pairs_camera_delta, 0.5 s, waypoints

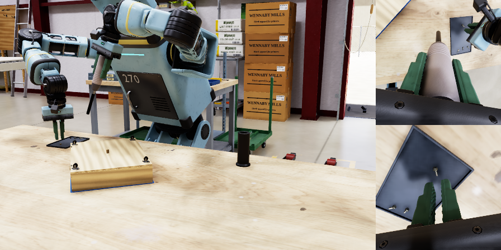R -508 44 1495, -3 95 30, -90 11 -43, 10. L -317 -187 1359, -33 91 25, -73 -42 54, 33. Base. Camera 1168, -1 -97 -22

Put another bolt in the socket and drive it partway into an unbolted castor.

R: position x=+2 y=+9 z=-2 rotation rx=-0.1 ry=+0.1 rz=+0.0 | L: position x=+0 y=-1 z=+0 rotation rx=+0.0 ry=+0.0 rz=+0.1 grip=-33 | base forward=+0 left=+0 turn_left=+0.0
